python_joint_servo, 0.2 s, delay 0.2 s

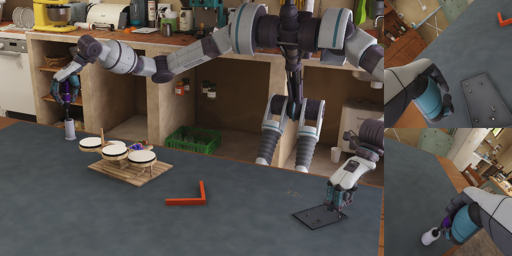R joints 27 60 31 92 39 -83 27, 583 -832 945, 0 -2 -100, 72 -70 1, 25, tips 23 36 153, 33 81 154, 9 81 153. L joints 72 59 -46 96 66 -56 3, 781 362 830, 0 0 -100, -91 42 0, 0, tips 24 -44 134, 27 -72 136, 9 -54 93. Torso joints 419. Base. Camera 2017 472 1547, -84 -41 -37, -44 90 0
right.servo_j([0.466, 1.041, 0.538, 1.613, 0.681, -1.441, 0.465])
right.gripper.move(0.025)
right.move_thumb(0.023, 0.036, 0.153)
right.move_index(0.033, 0.081, 0.154)
right.move_middle(0.009, 0.081, 0.153)
left.servo_j([1.255, 1.024, -0.811, 1.677, 1.154, -0.984, 0.055])
left.gripper.move(0.000)
left.move_thumb(0.024, -0.044, 0.134)
left.move_index(0.027, -0.072, 0.136)
left.move_middle(0.009, -0.054, 0.093)
torso.move(0.419)
base.move(0.000, 0.000, 0.000)

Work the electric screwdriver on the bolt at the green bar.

right.servo_j([0.488, 1.074, 0.547, 1.679, 0.751, -1.504, 0.434])
right.gripper.move(0.010)
right.move_thumb(0.025, 0.063, 0.143)
right.move_index(0.032, 0.070, 0.150)
right.move_middle(0.008, 0.070, 0.149)
left.servo_j([1.254, 1.025, -0.811, 1.677, 1.155, -0.983, 0.054])
